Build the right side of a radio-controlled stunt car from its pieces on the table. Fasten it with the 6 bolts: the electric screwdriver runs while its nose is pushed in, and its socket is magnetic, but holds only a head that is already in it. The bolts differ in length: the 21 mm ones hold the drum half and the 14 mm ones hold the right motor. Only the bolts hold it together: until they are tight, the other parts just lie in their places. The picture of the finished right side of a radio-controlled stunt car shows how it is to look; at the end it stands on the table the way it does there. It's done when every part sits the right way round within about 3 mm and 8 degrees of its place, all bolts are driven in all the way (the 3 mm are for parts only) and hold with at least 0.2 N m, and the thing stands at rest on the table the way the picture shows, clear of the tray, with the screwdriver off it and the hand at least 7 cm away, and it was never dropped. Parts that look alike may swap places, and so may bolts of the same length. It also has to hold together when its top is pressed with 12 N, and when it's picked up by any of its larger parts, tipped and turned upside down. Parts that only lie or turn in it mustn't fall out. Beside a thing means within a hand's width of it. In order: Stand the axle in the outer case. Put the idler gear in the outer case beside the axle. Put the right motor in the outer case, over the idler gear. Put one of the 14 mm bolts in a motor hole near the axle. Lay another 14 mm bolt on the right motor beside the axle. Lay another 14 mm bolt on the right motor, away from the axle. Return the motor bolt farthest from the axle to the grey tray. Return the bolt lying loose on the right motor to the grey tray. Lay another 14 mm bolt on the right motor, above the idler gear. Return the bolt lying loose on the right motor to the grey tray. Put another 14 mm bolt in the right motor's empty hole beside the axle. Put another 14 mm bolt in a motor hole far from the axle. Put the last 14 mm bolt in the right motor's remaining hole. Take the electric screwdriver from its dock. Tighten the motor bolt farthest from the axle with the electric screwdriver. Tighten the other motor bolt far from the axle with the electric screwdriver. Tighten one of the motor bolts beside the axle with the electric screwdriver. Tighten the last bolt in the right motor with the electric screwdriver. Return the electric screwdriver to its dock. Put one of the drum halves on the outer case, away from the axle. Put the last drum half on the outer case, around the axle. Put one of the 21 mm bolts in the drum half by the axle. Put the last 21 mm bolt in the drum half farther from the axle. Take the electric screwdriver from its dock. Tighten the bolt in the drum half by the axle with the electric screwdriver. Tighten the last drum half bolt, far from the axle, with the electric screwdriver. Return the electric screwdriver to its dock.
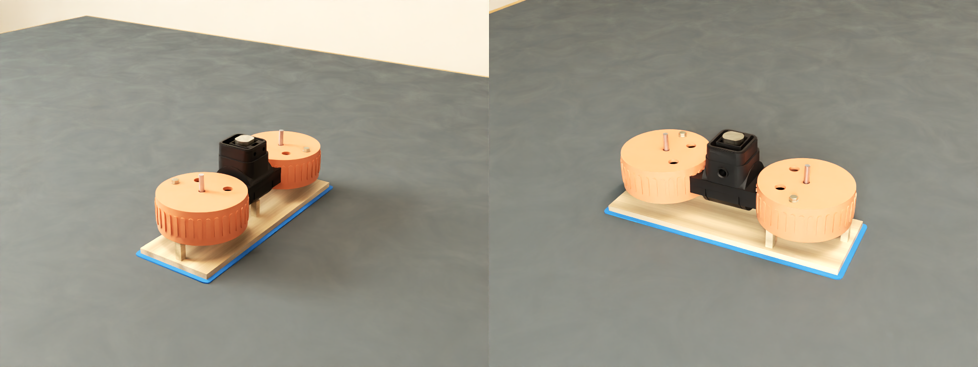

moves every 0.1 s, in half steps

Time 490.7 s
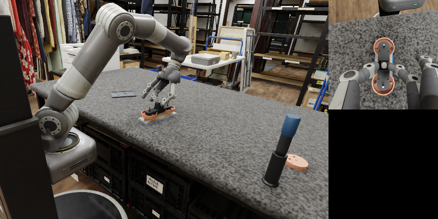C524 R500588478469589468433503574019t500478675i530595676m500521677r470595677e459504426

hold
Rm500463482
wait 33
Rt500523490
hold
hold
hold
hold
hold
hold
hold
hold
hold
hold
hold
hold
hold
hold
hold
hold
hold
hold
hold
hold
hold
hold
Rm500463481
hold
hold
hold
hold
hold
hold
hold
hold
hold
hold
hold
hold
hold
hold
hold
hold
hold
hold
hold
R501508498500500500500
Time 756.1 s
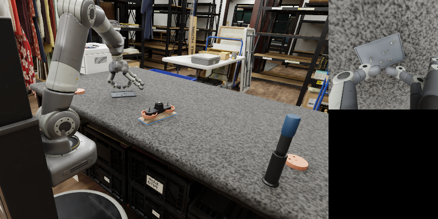C524 R440595541512598513599489493007t500482656i530620661m500512657r470620661e423496440

R492502498516558500500t500505498i500492506m500494498r500492506
R492502498517558498500t500503500i500492506m500498501r500492506
R490502497516558495500t500498503i500510492m500506505r500510492
R493500496515558494500m500505504
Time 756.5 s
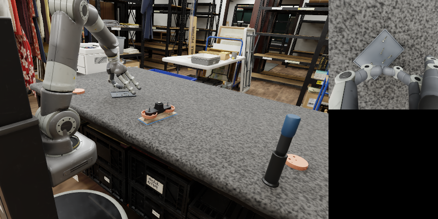C524 R439595541520596517586491449000t500486656i530615666m500509657r470615666e418494437

R492502498516558493500t500498502i500509493m500505503r500509493
R492506498514554492500t500500501i500504496m500501501r500504496
R492508498509546491500e503504515
R496510500507538492500
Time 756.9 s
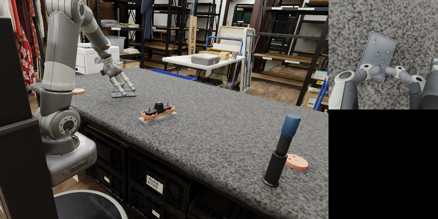C524 R437596540532593516558494419006t500484658i530624658m500513660r470624658e417494438

R497512501506528494500
R496512500505518496500
R501512498501510498500
R503510499
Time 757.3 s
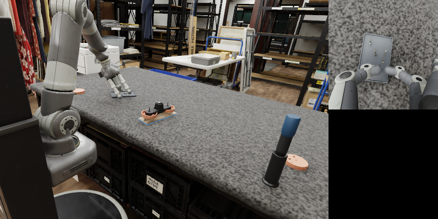C524 R437599540538592513544495410005t500484658i530625657m500513660r470625657e417495442

hold
R498500499501500498500
hold
R500500500500500500500
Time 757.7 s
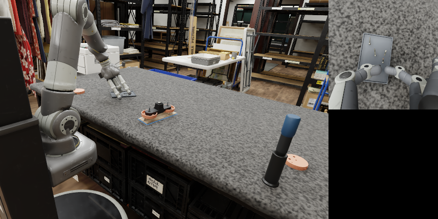C524 R437600540538591513543495410005t500484658i530625657m500513660r470625657e417495442

hold
hold
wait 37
R502502501
R504504502
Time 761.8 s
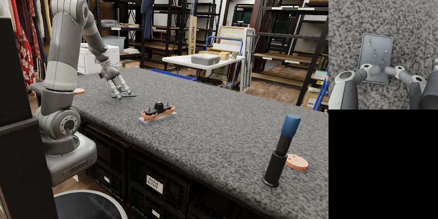C524 R437600541538592513544495410005t500484658i530625657m500513660r470625657e417495442

R510508503
R514512503
R515516506
R514518508
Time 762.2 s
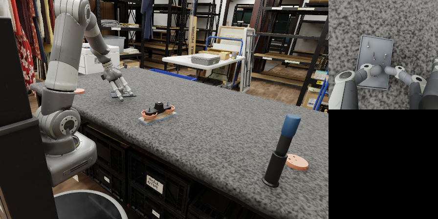C524 R440603542538592513544494410005t500484658i530625657m500513660r470625657e419496444

R512516507
R508510502
R504506500
R503504499
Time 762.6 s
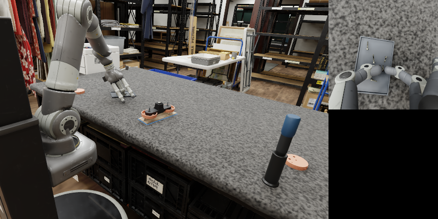C524 R442605542538592513543495410005t500484658i530625657m500513660r470625657e420497446

hold
R500502500
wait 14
R503500499
hold
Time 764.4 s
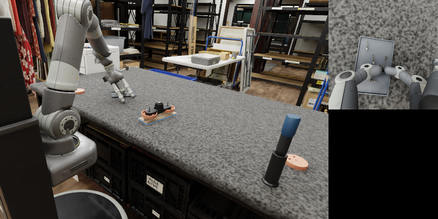C524 R442605542538592513544495410005t500485658i530625657m500513660r470625657e420497446

hold
hold
Rt500499500
hold
hold
hold
hold
hold
hold
Rt500500499
hold
Rt500501500
hold
hold
hold
hold
R499498502
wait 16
Rt500505500m500495500
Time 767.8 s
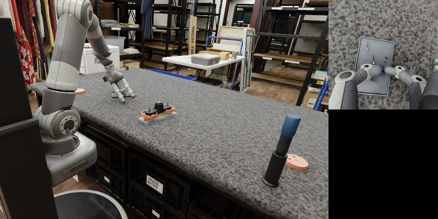C524 R442605542538592513544495410005t500485658i530625657m500513660r470625657e420497446

hold
Rm500495500
Rt500499500m500499499
Rt500501499i500497503m500496498r500497503
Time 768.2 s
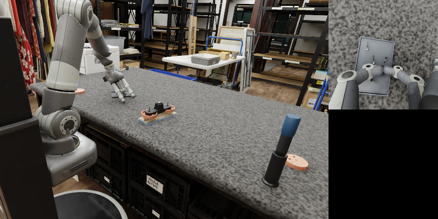C524 R442605542538592513544495410000t500488658i530625657m500509660r470625657e420497446

Rt500504498i500493506m500493496r500493506
Rt500504498i500493506m500493496r500493506
Ri500492506r500492506
Ri500492506r500492506
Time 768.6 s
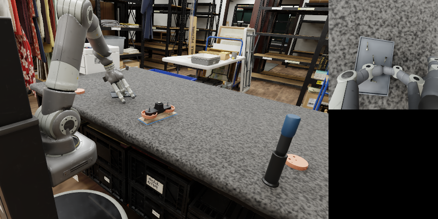C524 R442605542538592513543494410000t500489658i530616664m500508660r470618662e420497446

Rt500504498i500492506m500493496r500492506
R500498500t500507496i500492505m500489493r500492506
R498496499t500509495i500492505m500486491
R492490498i500492505r500492505
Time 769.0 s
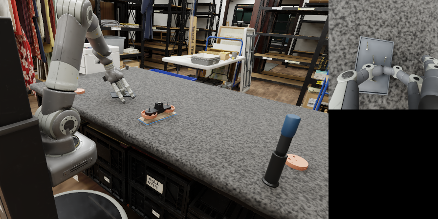C524 R442604542538592512544494410000t500489658i530606670m500508660r470613666e420497446

R489484496i500492505m500485491r500492505
R485482494i500493504r500492505
R485482494r500492505
R487484495r500492505
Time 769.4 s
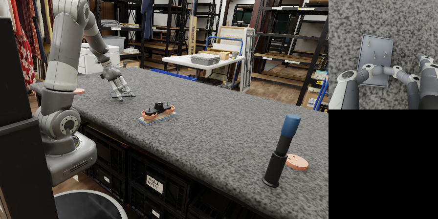C524 R438600541538592513544495410000t500489658i530599675m500508660r470603672e418496443

R490488497i500498501r500493504
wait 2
R500500500i500499500
Ri500499500r500499500
Ri500499500
Ri500498501r500499500
Rr500498501
hold
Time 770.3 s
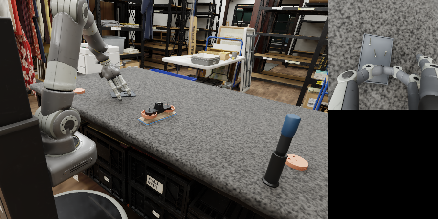C524 R437599541538592513544495410000t500489658i530595677m500508660r470595676e417495442

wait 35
R500498500
R501494498499502502500
R505488496
R512482491498504504500
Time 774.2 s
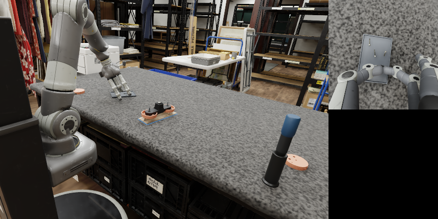C524 R438598540537592512543495410000t500489658i530595677m500508660r470595677e417495442

R518476487498508508500
R527468480496512511500
R532464474494514515500
R536462472495516518500
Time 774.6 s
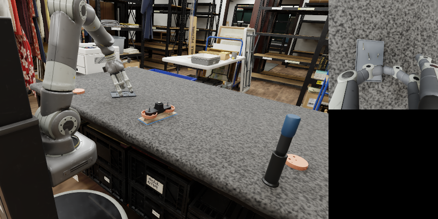C524 R443591536531595507536495407000t500489658i530595677m500508660r470595677e417494438

R540464469494516519500
R541464468494516519500
R541464468494518519500
R541468468496518520500
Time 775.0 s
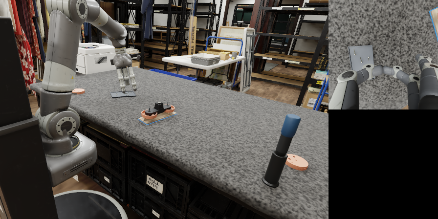C524 R451583529517599500524496403000t500489658i530595677m500508660r470595677e419494435

R543476467496518520500
R543482467496518520500
R542486468498518520500
R542490468498518520500
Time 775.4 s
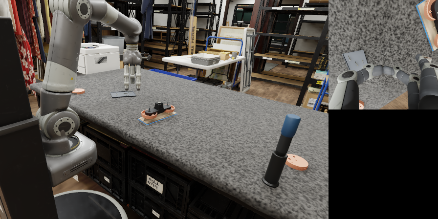C524 R460579522501600497511497401000t500489658i530595677m500508660r470595677e422494434

R543492467498518520500
R543496467498516520500
R543494467500516521500
R542492466502518522500
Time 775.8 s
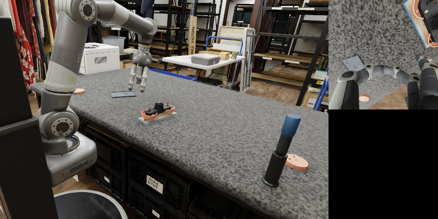C524 R469577515485599498498497400000t500489658i530595677m500508660r470595677e427495434

R542492466501518519500
R543492467501516519500
R543494467503516520500
R544494465505518521500
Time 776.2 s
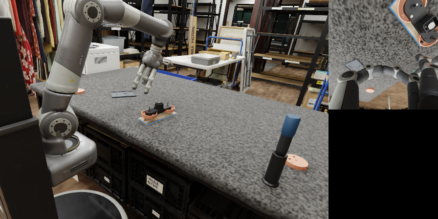C524 R479575507471596502485498401000t500489658i530595677m500508660r470595677e433496433

R540494465505518521500e537510491
R540494465505516521500
R541496463506516519500
R540500465506516519500
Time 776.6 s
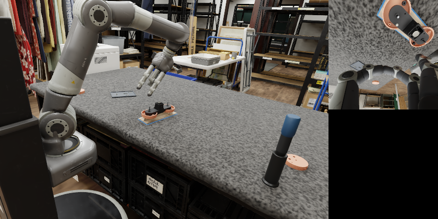C524 R487574500457590511472499404000t500489658i530595677m500508660r470595677e440498431

R541506463506516519500
R542514461508518518500
R541516463508518518500
R541518463508516518500
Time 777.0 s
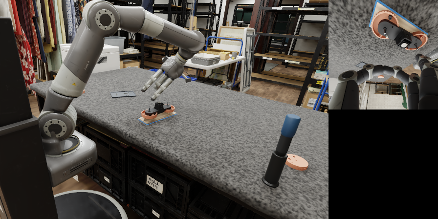C524 R496575492447582522460499408000t500489658i530595677m500508660r470595677e448501429

R542522466510516519500
R539524467511516517500
R538528468510516515500
R533532473508514514500
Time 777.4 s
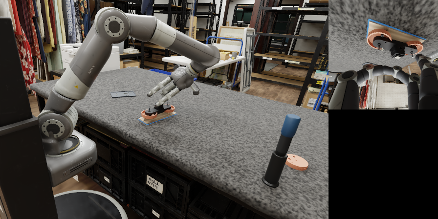C524 R505581485441572535449500414000t500489658i530595677m500508660r470595677e457505426

R527534476508512511500
R519534483505508507500
R511534488504506505500
R506532494
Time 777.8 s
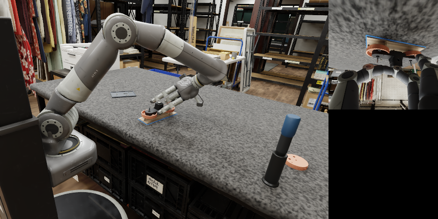C524 R510588481438566542444500417000t500489658i530595677m500508660r470595677e463509424

R504528497
R502518501
R500512500
hold
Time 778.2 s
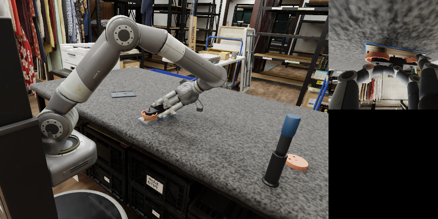C524 R510593480439566543443501418000t500489658i530595677m500508660r470595677e465510425

R500502500
hold
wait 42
R497502501498500499500
R496506500497500496500
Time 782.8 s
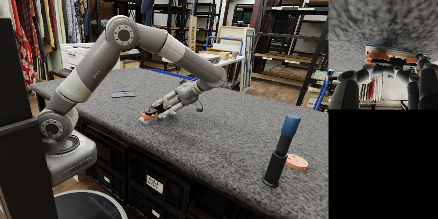C524 R510593480439567543443500418000t500489658i530595677m500508660r470595677e464510425

R495506502496500495500e493494496
R496502503
R499502502499500497500
hold
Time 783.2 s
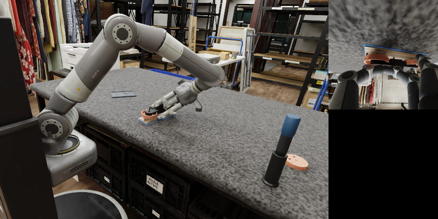C524 R509594481441569541443500418000t500489658i530595677m500508660r470595677e463509424

hold
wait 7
R500500500500498500500
hold
hold
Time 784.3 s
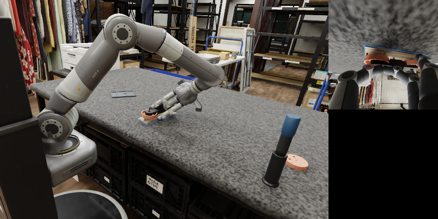C524 R509594481440569541444500417000t500489658i530595677m500508660r470595677e463509424

hold
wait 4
R498498499500502500500
R497498501500504500500
hold
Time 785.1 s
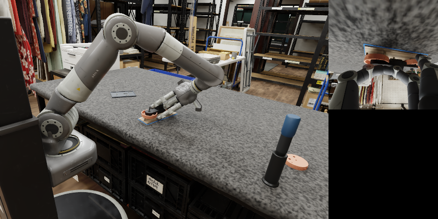C524 R509594481441569542443500418000t500489658i530595677m500508660r470595677e463509424

hold
hold
hold
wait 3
R500500500500498500500t500509494
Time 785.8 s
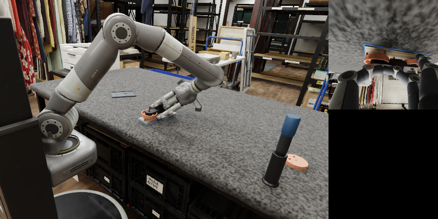C524 R509594481441569542443500418000t500489658i530595677m500508660r470595677e463509424

R500500500500496500500
hold
hold
hold
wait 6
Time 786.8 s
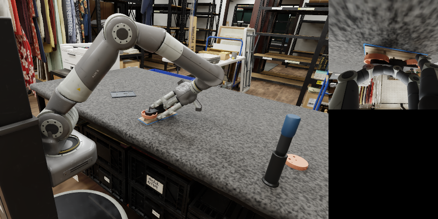C524 R509594481440569541444500417000t500489658i530595677m500508660r470595677e463509424

R500500500500502500500
hold
hold
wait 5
R500500500500502500500
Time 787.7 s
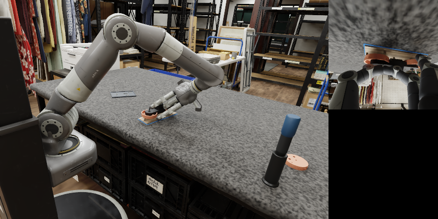C524 R509594481441569541443500418000t500489658i530595677m500508660r470595677e463509424

R500500500500504500500
hold
hold
hold
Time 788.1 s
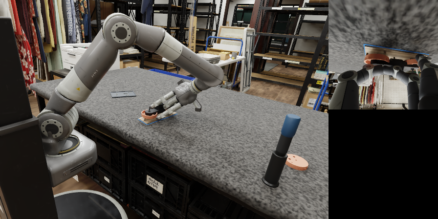C524 R509594481441569542442500419000t500489658i530595677m500508660r470595677e463509424

hold
hold
hold
hold
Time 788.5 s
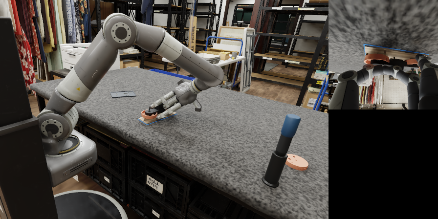C524 R509594481441569542442500419000t500489658i530595677m500508660r470595677e463509424

hold
hold
hold
hold
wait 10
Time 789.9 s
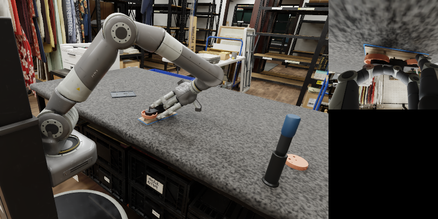C524 R509594481441569542442500419000t500489658i530595677m500508660r470595677e463509424

hold
hold
Rt500510494
hold
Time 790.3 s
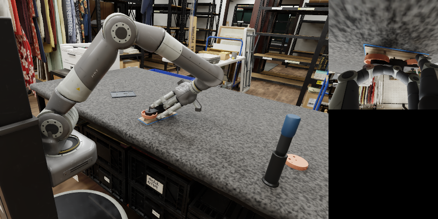C524 R509594481441569542442500419000t500489658i530595677m500507660r470595677e463509424

hold
hold
hold
hold
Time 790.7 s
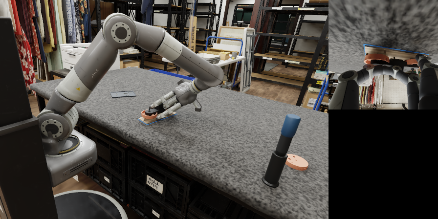C524 R509594481441569542442500419000t500490657i530595677m500506659r470595677e463509424

Rm500486492
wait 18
Rt500508496
Ri500501499m500488493r500500499
Rr500501499
Rt500507496i500502499m500488493r500502499
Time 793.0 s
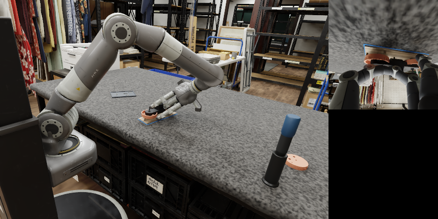C524 R509594481441569542442500419000t500491657i530595676m500505659r470595676e463509424

Rt500506496i500503499m500489494r500503499
Rt500507496i500503499m500488493r500503499
Ri500502499r500502499
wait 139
R500496500t500510493i500501499m500483489r500501499
R500492500t500512492m500480487
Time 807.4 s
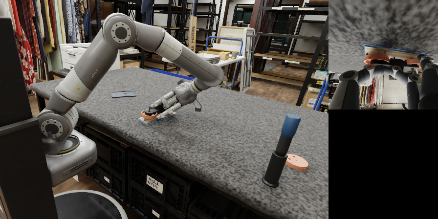C524 R509594481441569542442500419000t500491657i530599674m500505659r470599674e462509424

R500486500499496497500i500501500r500501500
R500484500497492496500t500511493m500482488
R498482504497484494500t500508495i500498501m500487492r500498501
R496480503497476489500t500510494i500499500m500484490r500499500
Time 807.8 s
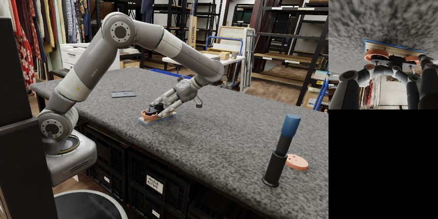C524 R509591481441571537447501415000t500491657i530599674m500505659r470599674e462508425

R494482503495466484500t500508495i500503498m500486491r500503498
R494484503494458481500t500503498i500513492m500495496r500514492
R492488507496452477500t500495500i500516490m500505500r500520488
R491492504498450474500t500493501i500516489m500509501r500516489
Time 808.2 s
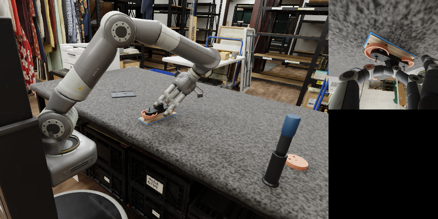C524 R508588481444581518476504403000t500490657i530609668m500507659r470611667e460507428

R489494503500448475500t500492501i500512491m500509501r500513489
R489496503503446474500i500509494r500508493
R489496503507446474500t500496500m500504500
R487494502509448475500i500504497
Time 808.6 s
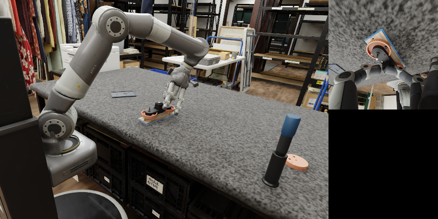C524 R505587481458591500518508402009t500483658i530623658m500515660r470624657e453504430

R490496501511450476500t500497500m500503500
R490498501513452480500
R491500500512456482500
R493506501512464486500t500498500m500501500
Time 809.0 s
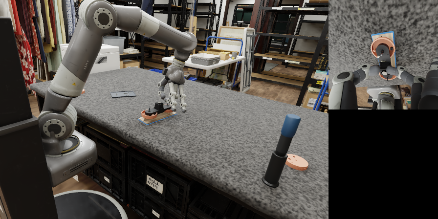C524 R504587481474596496554511416014t500480658i530625657m500518660r470625657e444499428

R493508501510472490500m500501500
R496508500508480493500
R496506498505488496500
R498506499
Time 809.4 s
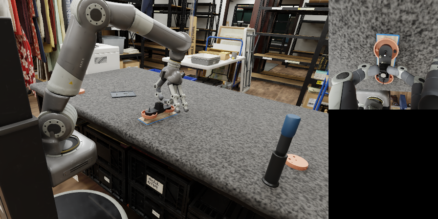C524 R503588481480598498568512427016t500479658i530625657m500519660r470625657e439497426

R500506500
R500504500500500500500
hold
hold
